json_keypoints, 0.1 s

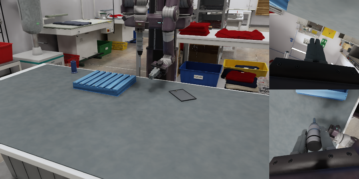R 465 51 292, 1 -1 -100, -95 -30 0, 33. L 452 117 105, 95 -19 -26, 15 97 -17, 2. Base. Camera 1628 515 532, -85 -36 -38, -39 92 0
{"right": {"points": [464.9, 52.5, 412.0, 490.9, 59.0, 292.1, 440.1, 42.9, 292.0]}, "left": {"points": [338.2, 140.4, 135.8, 453.5, 128.1, 102.9, 450.2, 106.8, 106.7]}, "base": [0.0, 0.0, 0.000]}

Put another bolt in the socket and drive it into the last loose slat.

{"right": {"points": [459.4, 86.4, 407.1, 469.2, 88.9, 287.1, 450.9, 80.7, 287.1]}, "left": {"points": [335.6, 132.0, 129.6, 452.6, 113.3, 108.2, 448.0, 93.9, 109.4]}}
